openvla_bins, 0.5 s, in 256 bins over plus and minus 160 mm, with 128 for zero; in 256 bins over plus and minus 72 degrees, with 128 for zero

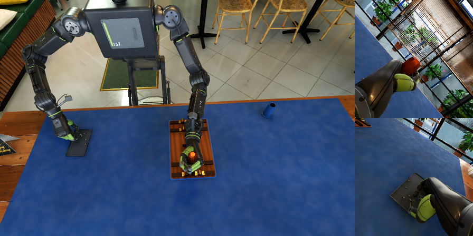R -516 86 919, 26 46 85, 24 82 -52, 2, tips 18 35 106, 19 59 107, 6 44 74, -10 40 66, -21 39 59. L 7 187 617, -71 58 -40, -70 -52 49, 0, tips 35 -64 102, 20 -38 68, 5 -36 68, -9 -32 64, -22 -30 62. Base. Camera 824, -2 -53 -85

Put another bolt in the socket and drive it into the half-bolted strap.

131 134 135 129 140 147 3 128 128 128 128 128 128 128 128 128 128 128 128 128 128 128 128 128 128 128 128 128 0 128 128 128 128 128 128 129 128 128 128 128 128 128 128 128 128 128 128
